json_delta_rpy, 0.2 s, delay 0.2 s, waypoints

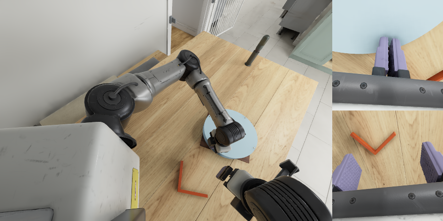R 362 38 274, 13 11 -98, 64 -77 0, 94. L 411 207 64, 0 0 -100, 2 -100 0, 5. Base. Camera 165 66 685, 4 49 -87, 100 -8 0

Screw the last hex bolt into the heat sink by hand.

{"right": {"position": {"x": 0.1, "y": -0.2, "z": 0.0}, "rotation": {"roll": 0.1, "pitch": -0.5, "yaw": -0.5}}, "left": {"position": {"x": 1.0, "y": -1.1, "z": 0.0}, "rotation": {"roll": 0.0, "pitch": 0.0, "yaw": -28.0}, "grip": 0.01}, "base": {"forward": -0.1, "left": 0.1, "turn_left": -0.1}}
